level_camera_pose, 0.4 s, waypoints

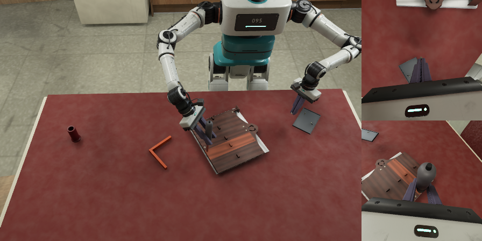R 114 1090 736, 57 76 -32, -49 0 -87, 31. L 547 1149 938, -11 99 -8, -58 0 82, 2. Base. Camera 1235, -1 79 61, 100 2 0
R529772434557576468451500413031 L637787485489599492442500582002 B500500500

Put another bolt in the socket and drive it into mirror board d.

R529774434557576468451500413000 L625787480457589489476500597004
